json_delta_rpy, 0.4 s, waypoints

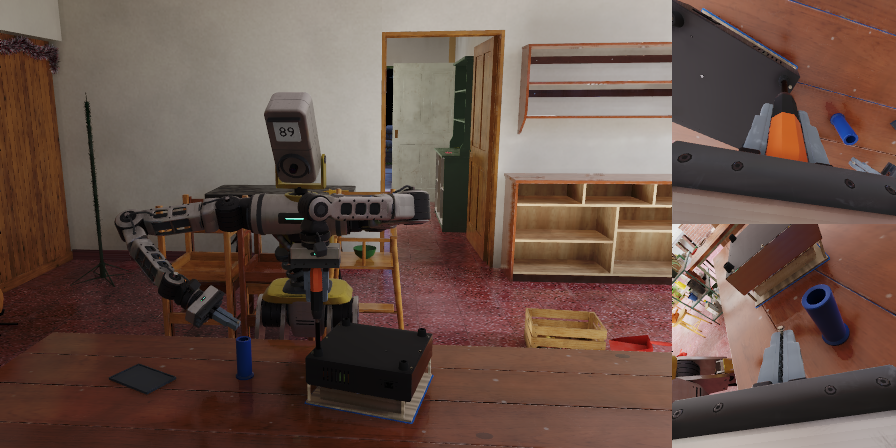R 324 -145 119, 17 88 -44, 88 -34 -34, 2. L 495 102 265, 0 1 -100, 3 -100 -1, 27. Base. Camera 1741 261 702, -97 -9 -21, -9 100 -1

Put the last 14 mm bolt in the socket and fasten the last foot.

{"right": {"position": {"x": -30.3, "y": 81.1, "z": 12.4}, "rotation": {"roll": 16.5, "pitch": -20.1, "yaw": 2.1}, "grip": 0.00}, "left": {"position": {"x": 0.4, "y": -0.5, "z": -4.1}, "rotation": {"roll": -0.3, "pitch": 0.1, "yaw": -0.4}, "grip": 0.07}, "base": {"forward": -0.2, "left": 0.0, "turn_left": 0.0}}
